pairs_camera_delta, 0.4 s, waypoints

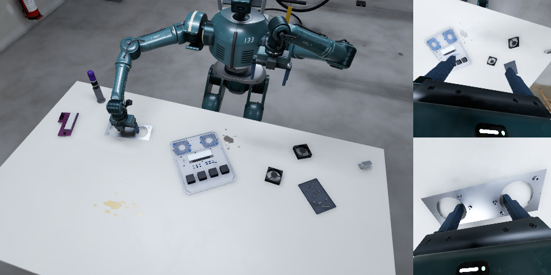R -398 -39 1461, 3 46 89, 99 12 -9, 88. L 234 -223 1091, 0 62 79, 96 23 -18, 110. Base. Camera 1136, 0 -62 -78

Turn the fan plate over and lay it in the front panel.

R: position x=+0 y=+0 z=+0 grip=-26
